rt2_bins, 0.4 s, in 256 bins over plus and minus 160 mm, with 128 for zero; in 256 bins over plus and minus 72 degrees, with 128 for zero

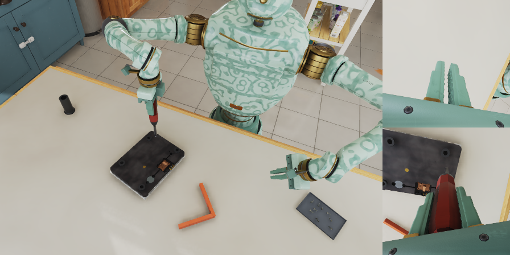R 477 -244 996, 0 1 -100, -98 -18 0, 30. L 470 227 857, -10 -57 -82, -86 -35 36, 7. Base. Camera 1017 98 1671, -59 -21 -78, -39 92 4

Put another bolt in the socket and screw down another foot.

0 128 105 113 128 128 128 209 122 203 118 165 127 154 235 128 128 128
